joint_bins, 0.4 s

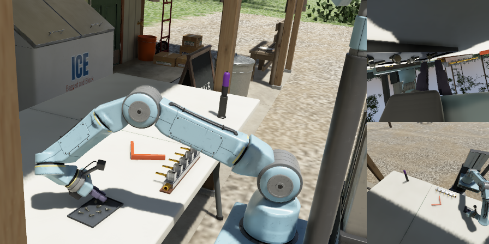R joints -12 64 5 72 -59 113 -52, 562 67 28, -59 -48 -65, 63 -77 0, 14. Torso joints 457. Base. Camera -12 1024 720, 31 -88 -36, -93 -36 9

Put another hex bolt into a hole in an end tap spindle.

129 132 128 125 130 127 131 48 128 128 128 128
